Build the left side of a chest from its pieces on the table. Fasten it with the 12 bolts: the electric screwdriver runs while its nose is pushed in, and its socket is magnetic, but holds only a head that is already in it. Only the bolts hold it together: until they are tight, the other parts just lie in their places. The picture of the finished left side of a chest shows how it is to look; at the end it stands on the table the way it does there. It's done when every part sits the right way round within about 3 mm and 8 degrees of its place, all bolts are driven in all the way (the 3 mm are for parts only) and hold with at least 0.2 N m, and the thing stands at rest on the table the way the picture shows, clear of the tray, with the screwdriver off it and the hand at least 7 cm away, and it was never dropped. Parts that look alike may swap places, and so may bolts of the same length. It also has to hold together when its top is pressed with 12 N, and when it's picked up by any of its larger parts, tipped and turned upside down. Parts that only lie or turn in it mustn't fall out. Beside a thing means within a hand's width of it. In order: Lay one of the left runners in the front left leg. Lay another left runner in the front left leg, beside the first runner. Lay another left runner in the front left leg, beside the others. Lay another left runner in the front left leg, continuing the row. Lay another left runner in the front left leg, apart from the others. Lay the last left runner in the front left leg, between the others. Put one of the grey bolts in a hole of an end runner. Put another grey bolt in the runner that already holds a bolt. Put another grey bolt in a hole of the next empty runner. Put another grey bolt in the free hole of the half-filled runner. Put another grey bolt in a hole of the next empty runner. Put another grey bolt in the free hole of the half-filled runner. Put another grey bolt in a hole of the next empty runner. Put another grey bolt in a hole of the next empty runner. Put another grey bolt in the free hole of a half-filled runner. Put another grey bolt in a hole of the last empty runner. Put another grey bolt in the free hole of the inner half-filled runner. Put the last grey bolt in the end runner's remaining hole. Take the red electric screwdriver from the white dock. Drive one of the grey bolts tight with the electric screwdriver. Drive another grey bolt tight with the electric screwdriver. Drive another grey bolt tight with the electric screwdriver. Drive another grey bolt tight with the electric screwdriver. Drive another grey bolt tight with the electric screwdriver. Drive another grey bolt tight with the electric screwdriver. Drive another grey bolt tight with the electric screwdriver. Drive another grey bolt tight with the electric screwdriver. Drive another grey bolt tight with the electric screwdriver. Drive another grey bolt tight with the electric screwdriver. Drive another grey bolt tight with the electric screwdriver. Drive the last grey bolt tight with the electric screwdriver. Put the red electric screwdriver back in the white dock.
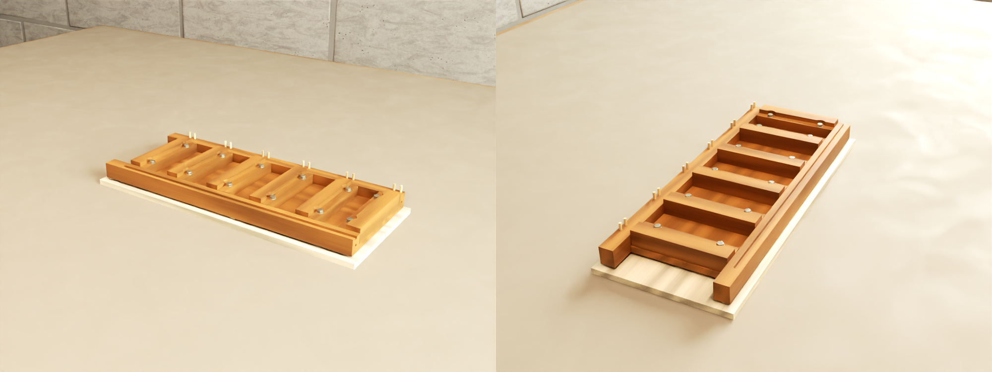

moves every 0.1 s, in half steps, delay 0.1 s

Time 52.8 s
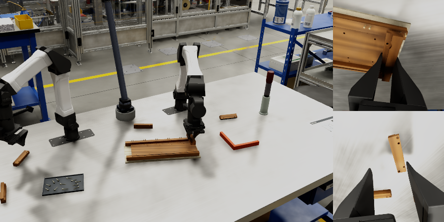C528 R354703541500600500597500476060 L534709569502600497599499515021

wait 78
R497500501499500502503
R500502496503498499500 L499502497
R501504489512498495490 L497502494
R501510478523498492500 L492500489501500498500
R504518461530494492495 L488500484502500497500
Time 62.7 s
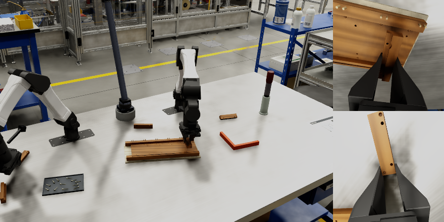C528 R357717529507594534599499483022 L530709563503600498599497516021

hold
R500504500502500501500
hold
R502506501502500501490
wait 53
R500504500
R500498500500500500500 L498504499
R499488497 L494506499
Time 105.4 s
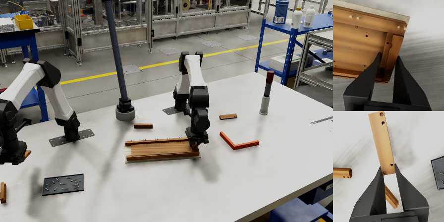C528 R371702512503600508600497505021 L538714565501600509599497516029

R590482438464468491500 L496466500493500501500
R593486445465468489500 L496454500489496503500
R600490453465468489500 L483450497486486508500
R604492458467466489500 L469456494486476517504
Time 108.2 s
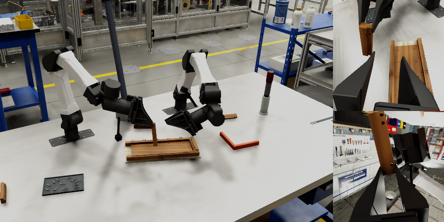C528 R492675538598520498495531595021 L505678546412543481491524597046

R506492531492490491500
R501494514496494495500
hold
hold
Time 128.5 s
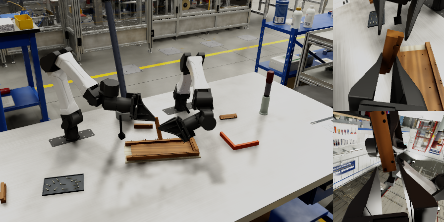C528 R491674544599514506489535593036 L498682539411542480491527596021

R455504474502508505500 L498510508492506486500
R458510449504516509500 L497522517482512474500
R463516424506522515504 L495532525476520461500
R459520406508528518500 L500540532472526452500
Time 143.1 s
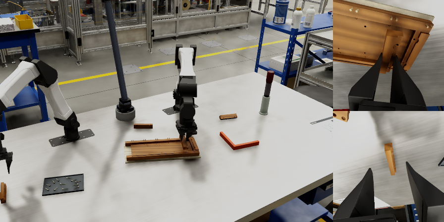C528 R356705494518594470592496540055 L527708563504600496599496516021

R505518496473506487500 L497514505
R506524494460506482495 L499516506
R507526495457506483500 L501516503503498499500
R510526499466504488500 L501512498
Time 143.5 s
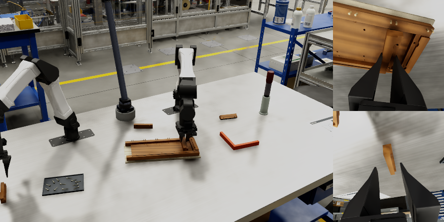C528 R356709493523586455592495538040 L527710564504600497599496516021

R509524500479502493500 L505508491
R504526500490500497494 L501504487497500501500
R502524501 L502502488494500499500
R502522501501500498483 L501502494490502497500
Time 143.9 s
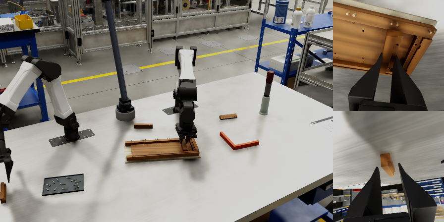C528 R358715493527576441593496537034 L527711563504600497599496517021

R501518503502500497500 L502502497488500498500
R500514504502500497492 L502500497485500498500
R503508502 L502500497486500497500
L503500499490500497500
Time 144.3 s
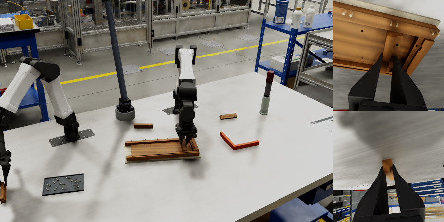C528 R357717493528576441593495537015 L527713563505599490599497516021

L500502500492500498500
L500504500
L500504500
L500506500
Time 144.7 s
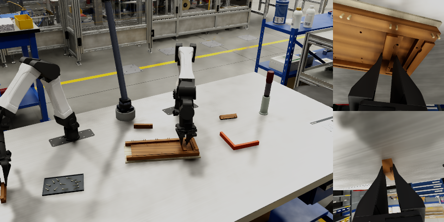C528 R357717493528576441593495537015 L527714563506599487599496517021

L502508501
L500510500501500498500
L500512500
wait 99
L502512501501500498504
R502500501 L502508501
R501488498500500500500 L503504499501500498515
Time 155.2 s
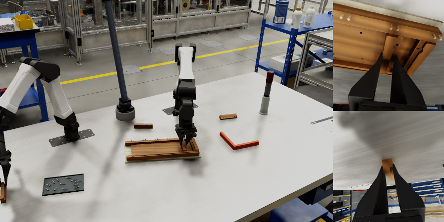C528 R357717493528576441593495537015 L527714563506599487599496516021

R499472497499500502500 L503504499
R503454495 L504502500501500498493
R518444492498496499500
R539444488500492496500 L500500500501500498503
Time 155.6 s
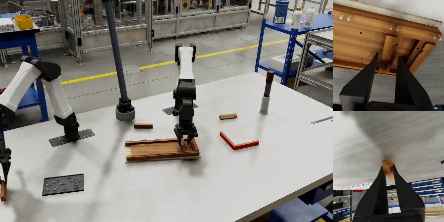C528 R358713493528576442593495537015 L528714563506599487599496517029

R566456489503488490500 L499494497
R591472489507484488500 L501482498500500500500
R606480495508482486500 L501468498
R610482500511480485500 L496456500497502501500
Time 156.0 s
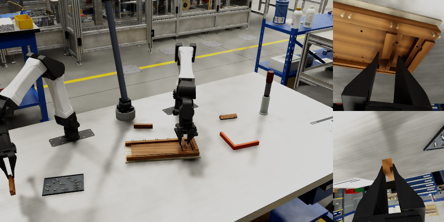C528 R372706491538576448588487545015 L527712563506599487599496517032

R608482508511480485500 L491450495494510503500
R608482517512480486500 L482452492490522506503
R609482522514480487500 L470470488483538509500
R610482530516480488500 L459490484477550512500
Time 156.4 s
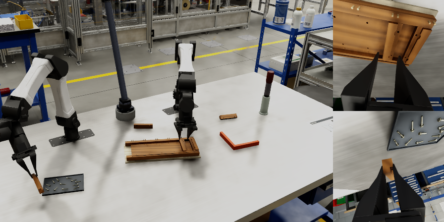C528 R394703493552576460579475555015 L525705562501599483600500507035

R608480536515480490500 L453500481473558512500
R607478542515480490500 L450502479471562511503
R606478548517480491500 L448498478467564509500
R601482557518480492500 L447496477466564508500
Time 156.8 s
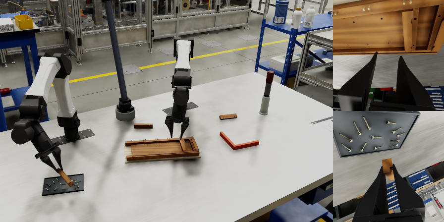C528 R415700500561576477569464563015 L516705558483593468594505467038

R595482563520478493500 L445492480464562507500
R589482566520478493500 L445490483462560506503
R585480573521478496500 L445486487460560502500
R580478577521480496500 L444482489458558501500
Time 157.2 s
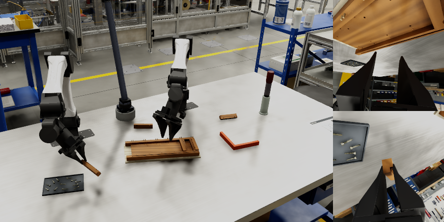C528 R433698513566575497557452566015 L505704554463583458572496430041

R575476583520480497500 L444480494458556501500
R570476588522478498500 L445478496455556502503
R564476594522478501500 L444474501452556500500
R559474595521478503500 L444470505452554500500
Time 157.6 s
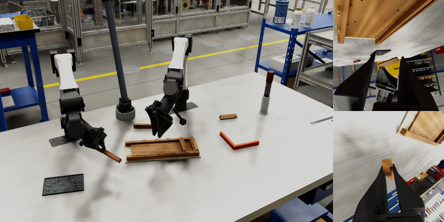C528 R448694529565574518547442567015 L495701553445569453541473413044

R550472595521478503500 L445470508452550500500
R540474592520480505500 L445472508453546499500
R528478576516484504500 L448484507462536499500
R520482555511490501500 L452498500473526499505
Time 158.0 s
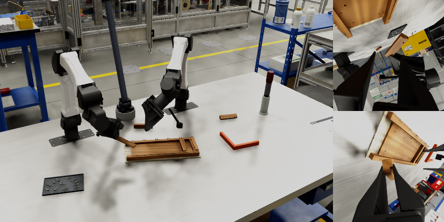C528 R456691547558572537540434564015 L484696555429554455511445417044

R513488530504494500500 L464508495487514499500
R506492515 L474512490
L486512492498502499497
hold
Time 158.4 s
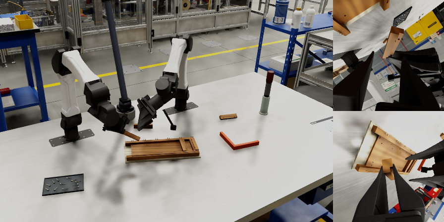C528 R458689552556571542538433564015 L477697554426550456504438421049

hold
hold
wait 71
L495500493
L491500488496500500500
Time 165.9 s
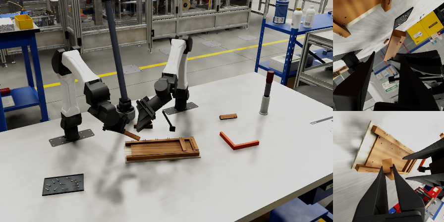C528 R458689552556571542538433564015 L477697553426551456504438421046

L484502480493498501500
L480502475490498501500
L478504474
L479506477496500500495
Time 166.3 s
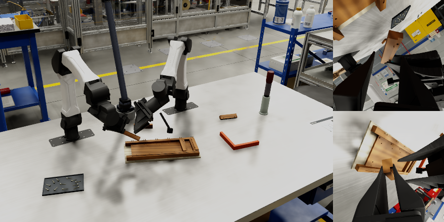C528 R458689552556571542538433564015 L474698550426548454505435424046

L482506483
L485506489
hold
hold
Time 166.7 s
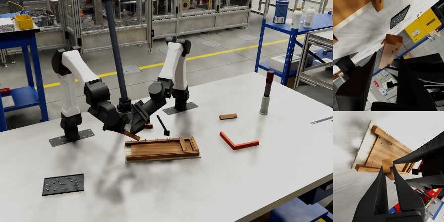C528 R458689552556571542538433564015 L471699548426548454505434425041

hold
L498500495500498500483
hold
hold
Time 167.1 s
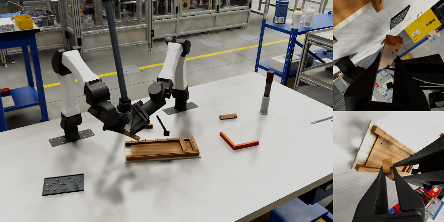C528 R458689552556571542538433564015 L471699547426548453505435425024

hold
L497500496500500500491
hold
hold
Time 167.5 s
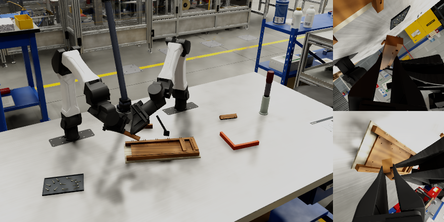C528 R458689552556571542538433564015 L471699547426548453505435424021

hold
hold
L497498496499500502490
hold
hold
L495500497
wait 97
R499498502 L499500497
R499500502500500500515 L501500498500500500500
R498498503500500500503
R497498501
R497496501500500500496
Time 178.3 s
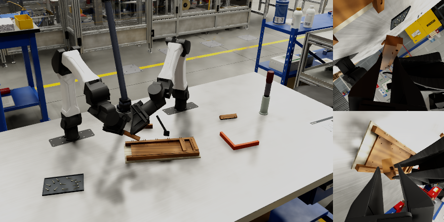C528 R458689552557571541538433564020 L471700548426549453505435424021

R495492497500500500512
R490482490
R484476480498500499500 L502500497502498501500
R474478469496500500500 L507504495506494501500
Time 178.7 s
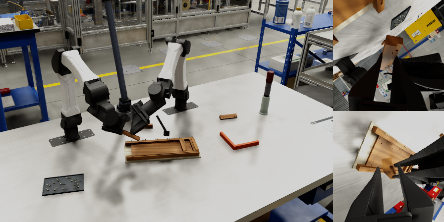C528 R457687551557571541538433564030 L472700547426549453505435424021

R463492456489500503500 L517510494515484502500
R453510441481500505500 L532516493527472501500
R445524430475498507505 L542520494536460502500
R440534423472498509500 L550522496542452503500
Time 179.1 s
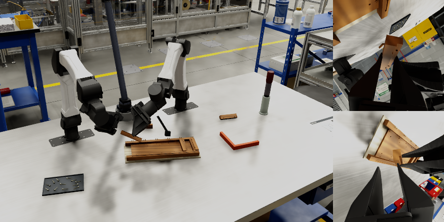C528 R449687541555576534539440570031 L476702547432555451516446418021

R433536423471498511500 L555522501545446505500
R429532423472496514500 L557520505545444505500
R420530425472496517504 L558518507544442504500
R417530428476494518500 L556514511542440503500
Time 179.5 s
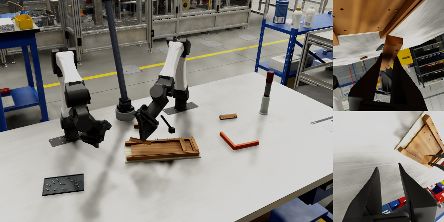C528 R438692528550584521542456579035 L485706547447567448544469416021

R411528434479494518500 L556510515540440502500
R410528440480494519500 L554504519537438500500
R405526444479494520505 L554502522534436501500
R401524447482494520500 L551498524531436499500
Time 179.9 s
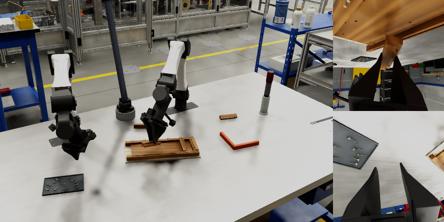C528 R419699514537593508543476587044 L497708551470582451579492439021

R398522454485494522500 L551496524529436498500
R394520461489494524500 L550492526527434497500
R392514467489492524504 L552490527525434496500
R390510470492492523500 L549488528522434494500
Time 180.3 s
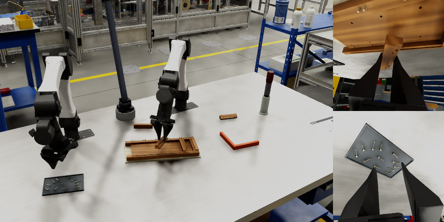C528 R399703506522597500542490590048 L507707556492591460598499479021

R388508474493492524500 L544492525518442492500
R390508479495492525500 L533502519513456493500
R388508487497492526505 L523514513509472496500
R388506494500492525500 L511520509508486498500
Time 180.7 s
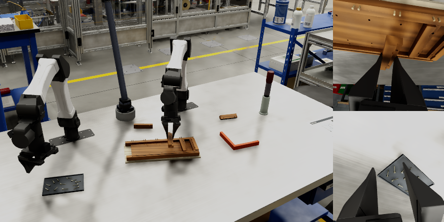C528 R380704502508600497538499592048 L514706560508595469599496511021

R387504501502492524500 L504520505
R389502506505492524500
R390500512507494525504
R392498517510494524500
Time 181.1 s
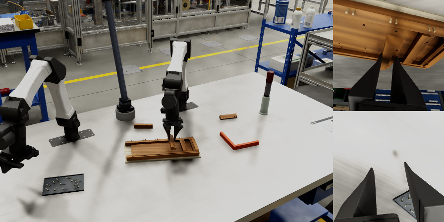C528 R355705503490600500532503595057 L515709561510596473598494517021

R395498523511494522500
R399498528512494520500
R412496526511494518503
R435498521509496512500
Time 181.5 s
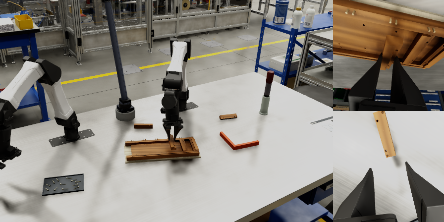C528 R336705509476597507528500596060 L515709561510596473598494517021

R458498513507498508500
R478500506504498505500
hold
hold
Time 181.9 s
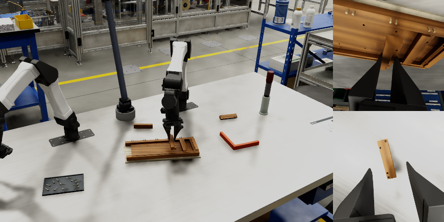C528 R329704512472595510527497596060 L515709561510596473598494517021

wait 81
L502504501
hold
R497504498499500497497
R505514496499498490500 L501508503
R516524493497498477492 L496512503502500501500
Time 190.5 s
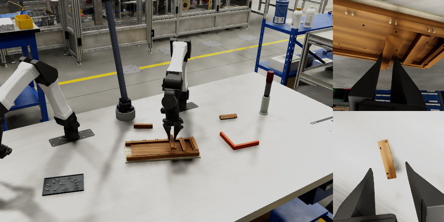C528 R329705511474596510526497596057 L515709562510596473598494517021

R526534490491496463500 L497518501
R530542487489496455497 L497518501
R526542487488496461500 L500518500502498501500
R519540487491498472500 L500516496
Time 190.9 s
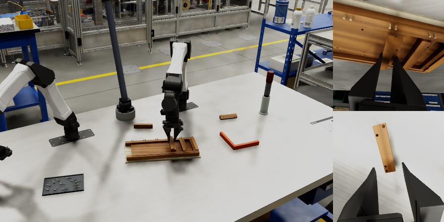C528 R335713509500600502523498597046 L515712562510596474598495517021

R512536495 L499510490499500502500
R508534502500500496494 L501504487496502500500
R504526505501500498500 L501500487491502500500
R501516503501500498483 L500500491489500499500
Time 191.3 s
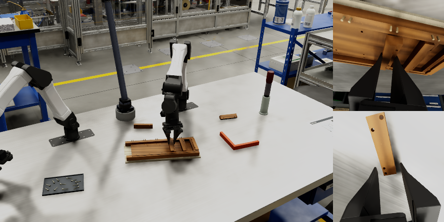C528 R336718508505600500523498597040 L515713561509596474599495516021

L504502493485500498500
R502508501501500498491 L504502493483500497500
L501500494486500497500
L498500495488500498500
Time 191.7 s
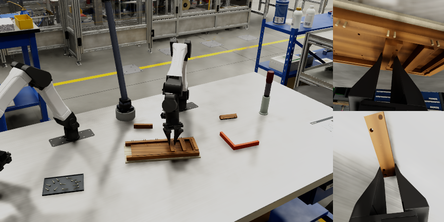C528 R336719508505600501523498597021 L515715561510594467598495517021

L497500496
L498502499
R502508501501500498490 L498508499498500499500
L499514502
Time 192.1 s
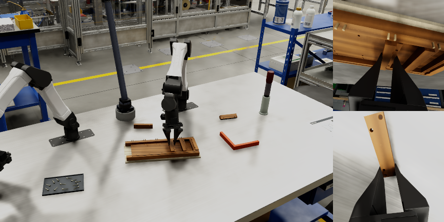C528 R336719508505600500523498597021 L515716561511593464599495516021

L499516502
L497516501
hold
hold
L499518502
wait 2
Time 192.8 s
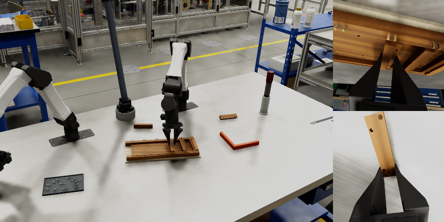C528 R336719508505600501523498597021 L515716561511592463598495517021

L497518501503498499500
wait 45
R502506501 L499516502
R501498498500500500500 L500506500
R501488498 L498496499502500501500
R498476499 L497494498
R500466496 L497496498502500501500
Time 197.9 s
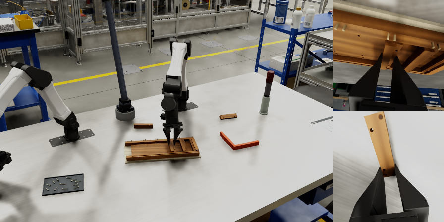C528 R336718509506600501523497597021 L515715561511593464598495517021

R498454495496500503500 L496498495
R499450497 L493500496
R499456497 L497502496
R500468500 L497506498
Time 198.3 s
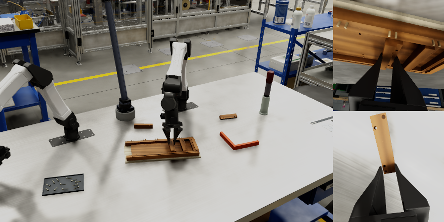C528 R336710508505600500523499597015 L515715561511593465598495517021

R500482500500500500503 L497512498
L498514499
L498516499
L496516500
